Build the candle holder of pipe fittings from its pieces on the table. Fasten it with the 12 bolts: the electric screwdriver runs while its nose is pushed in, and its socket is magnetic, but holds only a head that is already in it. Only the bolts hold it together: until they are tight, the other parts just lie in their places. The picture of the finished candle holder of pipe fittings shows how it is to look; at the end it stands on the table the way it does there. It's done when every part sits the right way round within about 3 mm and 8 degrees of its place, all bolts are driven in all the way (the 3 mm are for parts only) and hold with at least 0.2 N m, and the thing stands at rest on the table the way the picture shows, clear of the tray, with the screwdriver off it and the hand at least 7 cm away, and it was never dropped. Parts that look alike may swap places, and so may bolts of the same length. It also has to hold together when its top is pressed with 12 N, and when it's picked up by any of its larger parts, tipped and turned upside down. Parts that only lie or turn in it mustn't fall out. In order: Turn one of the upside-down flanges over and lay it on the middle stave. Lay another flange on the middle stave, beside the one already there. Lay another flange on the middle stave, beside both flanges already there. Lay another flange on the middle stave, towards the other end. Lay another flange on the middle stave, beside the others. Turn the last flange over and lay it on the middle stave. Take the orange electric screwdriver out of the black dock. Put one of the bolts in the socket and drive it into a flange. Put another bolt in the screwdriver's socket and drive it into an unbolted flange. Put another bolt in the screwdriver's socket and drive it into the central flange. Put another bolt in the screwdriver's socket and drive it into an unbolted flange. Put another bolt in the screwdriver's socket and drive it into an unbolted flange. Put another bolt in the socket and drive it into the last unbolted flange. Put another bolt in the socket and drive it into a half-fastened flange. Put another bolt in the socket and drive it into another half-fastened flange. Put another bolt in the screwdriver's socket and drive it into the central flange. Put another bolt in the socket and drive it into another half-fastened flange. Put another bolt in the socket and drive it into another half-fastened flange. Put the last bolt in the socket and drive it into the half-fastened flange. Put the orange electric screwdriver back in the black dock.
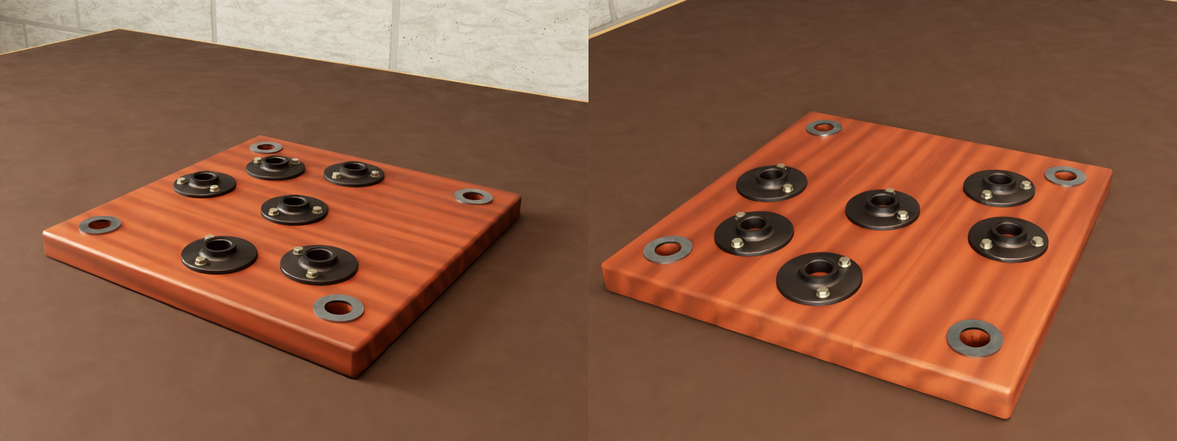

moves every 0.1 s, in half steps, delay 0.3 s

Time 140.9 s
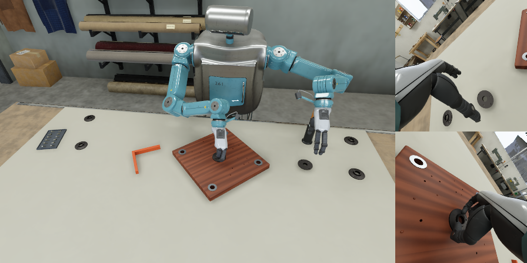C539 R519694436491600501501501400016t517526607i517569608m506544563e466668501 L610665426500600500510500600096t515512623i521394624m504394625e659640501

R500498500m500499505
R500496500
R497490501
R491480501
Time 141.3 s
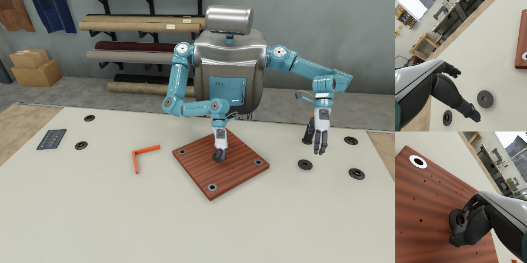C539 R519694436491600501501501400023t517520607i517573608m506544571e466668501 L610665426500600500510500600096t515512623i521394624m504394625e659640501

R478470504500502500500
R460462506500506500500e466478496
R440462511500508500500t500502499i500499499e444472497
R421468513501510498500t500504499i500496499m500500498
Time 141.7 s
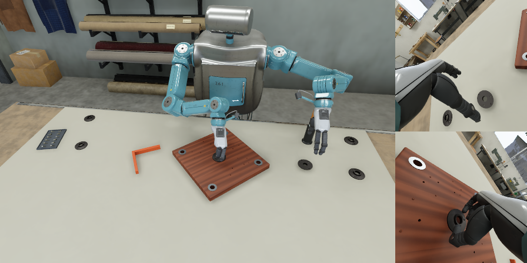C539 R518692436491600501501501400023t517520607i517573608m506543574e466667501 L610665426500600500510500600096t515512623i521394624m504394625e659640501

R407478515501512498500t501507498i501494498m500500497
R400488517501514498500t500500501i500500501m500500501
R396496518501512498500t500498501m500500502
R394502517503512499500e427496544
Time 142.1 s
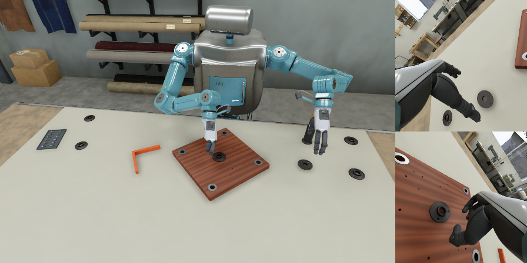C539 R506684439491600501495500400021t517522606i517572607m506543574e455663501 L610666426500600500510500600096t515512623i521394624m504394625e659640501

R397500516502512501500
R398500517500514500500
R400500517501514498500
R398500518501512498500
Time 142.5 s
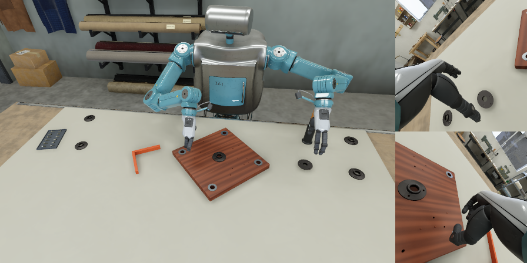C539 R484683443493600502486501401020t517522607i517572608m506543574e440664510 L610665426500600500510500600096t515512623i521394624m504394625e659640501

R398500518501512498500
R398500517501512498500
R397500516500512500500
R396500518500512500500e454476555
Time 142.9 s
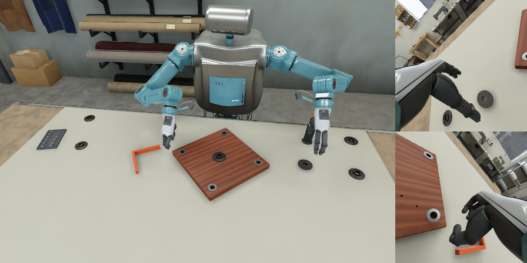C539 R462683447494600502477501403021t517522607i517572608m506543575e427662521 L610665426500600500510500600096t515512623i521394624m504394625e659640501

R398500518499514497500
R397500520501514498500
R397500520500512500500
R398500518498512499500
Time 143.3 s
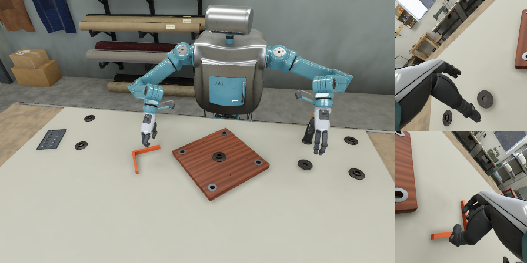C539 R440682451496600503468501405021t517522607i517572608m506543575e417659534 L610665426500600500510500600096t515512623i521394624m504394625e659640501

R398500517499512497500
R397500516501512498500
R397500516500514500500
R397500516498514499500
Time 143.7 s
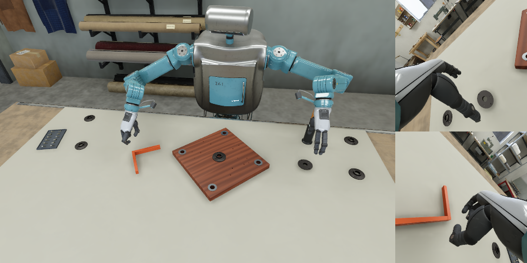C539 R418683455497600502459501409021t517522607i517572608m506543575e411654544 L610665426500600500510500600096t515512623i521394624m504394625e659640501

R397498516498512499500
R396498518500512500500
R396500518500512500500
R398504518498512499500
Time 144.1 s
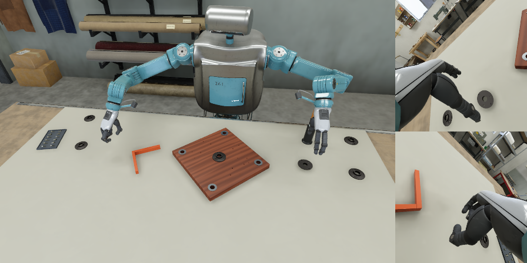C539 R396683459499600502451501413021t517522607i517572608m506543575e408649550 L610665426500600500510500600096t515512623i521394624m504394625e659640501

R400510517498514499500
R405516516500514500500
R417528516500512500500
R433538513499508502500
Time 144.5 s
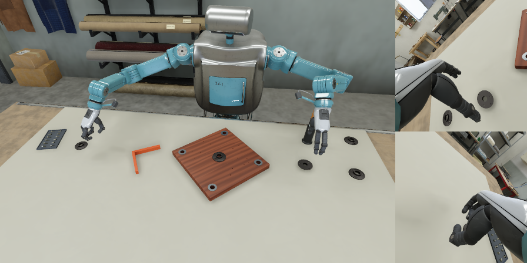C539 R373683463500600502443502418021t517522607i517572608m506543575e407647551 L610665426500600500510500600096t515512623i521394624m504394625e659640501

R451542508499506502500
R472536502
R487526500499502502500
R496516499
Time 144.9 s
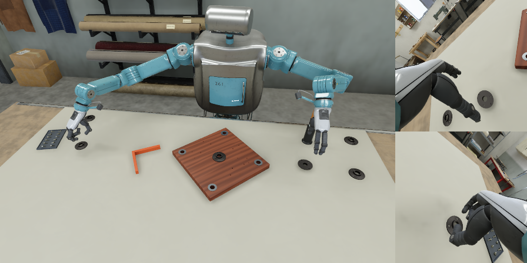C539 R355688467501600501436502423021t517522607i517572608m506543575e408648545 L610665426500600500510500600096t515512623i521394624m504394625e659640501

R498508499
R500504500
hold
hold
